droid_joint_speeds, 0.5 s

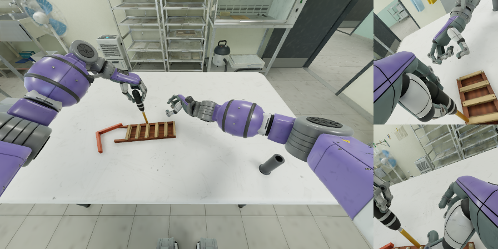R joints 89 26 -87 82 25 -14 117, 604 97 905, 2 88 -48, 100 -2 1, 28, tips 16 17 107, 16 78 107, 6 43 75, -10 40 66. L joints 88 37 -41 63 89 -82 -55, 610 216 955, 0 -7 -100, -36 93 -6, 22, tips 15 -25 125, 24 -62 125, 6 -61 126, -10 -43 56. Torso joints 430. Base. Head 0 50. Camera 164 0 1307, 64 0 -77, 0 -100 0

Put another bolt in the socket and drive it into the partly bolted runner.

[0.00, 0.00, 0.00, 0.00, 0.00, 0.00, 0.00, 0.71, 0.000, 0.000, 0.000, 0.000, 0.000, 0.000, 0.000, 0.000, 0.000, 0.000, 0.000, 0.000, 0.00, -0.01, 0.00, -0.03, -0.01, 0.01, -0.02, 0.93, 0.000, 0.000, 0.000, 0.000, 0.000, 0.000, 0.000, 0.000, 0.000, 0.000, 0.000, 0.000, 0.000, 0.000, 0.000, 0.000, 0.00, 0.00]
